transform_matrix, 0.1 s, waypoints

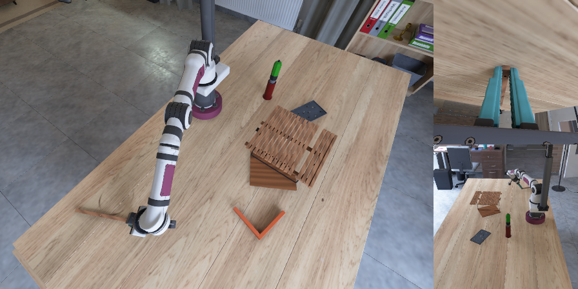R 117 -575 15, -52 -24 -82, 43 -90 0, 11. Camera 410 -489 725, -28 41 -87, 82 57 0
matrix: 0.742 0.426 -0.518 0.117 0.351 -0.905 -0.241 -0.575 -0.571 -0.003 -0.821 0.015; gripper: 0.011

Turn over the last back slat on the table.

matrix: 0.742 0.428 -0.516 0.118 0.352 -0.904 -0.244 -0.575 -0.570 0.000 -0.821 0.016; gripper: 0.008
